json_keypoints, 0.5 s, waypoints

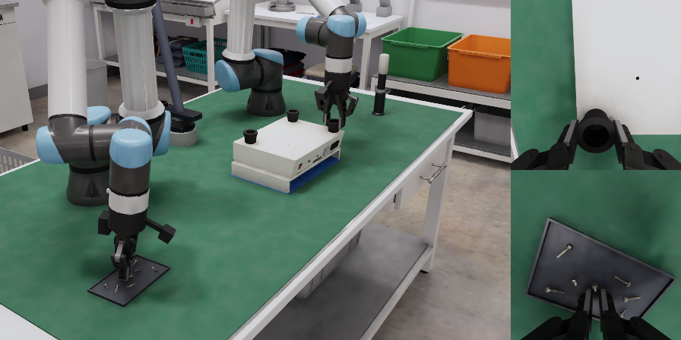R 409 -645 29, -12 -7 -99, 50 -86 0, 8. L 485 136 139, 0 -1 -100, -100 4 0, 40. Camera 1165 -1284 704, -51 75 -43, 83 56 1
{"right": {"points": [423.0, -636.2, 148.3, 401.7, -632.8, 29.4, 415.8, -657.0, 29.5]}, "left": {"points": [485.6, 136.8, 258.6, 455.6, 137.4, 138.6, 515.4, 135.0, 138.6]}}

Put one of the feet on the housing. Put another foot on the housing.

{"right": {"points": [422.2, -636.9, 147.1, 403.8, -636.3, 28.1, 413.7, -653.7, 28.2]}, "left": {"points": [485.7, 136.6, 257.8, 443.0, 138.1, 137.9, 527.9, 134.6, 137.7]}}
